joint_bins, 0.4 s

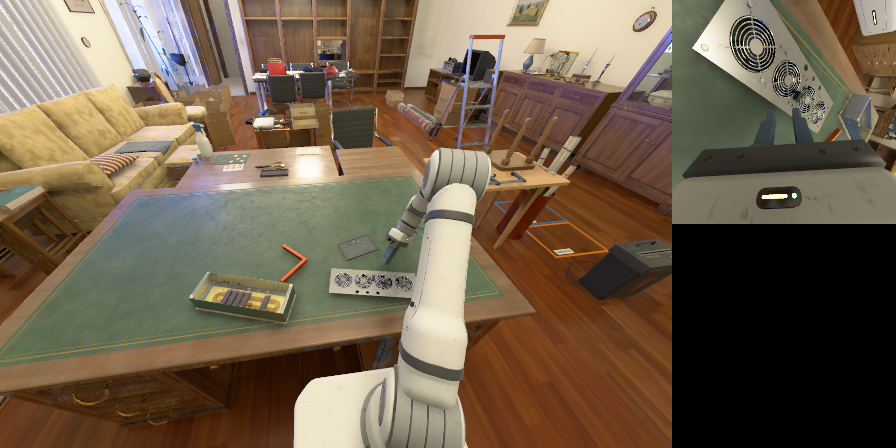R joints 23 44 97 20 76 -69, 504 -103 67, -37 52 -77, -44 63 64, 23. Torso joints 430. Base. Camera 7 140 709, 74 -9 -66, -12 -99 0

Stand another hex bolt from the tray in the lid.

111 122 128 114 108 54 54 128 128 128 128
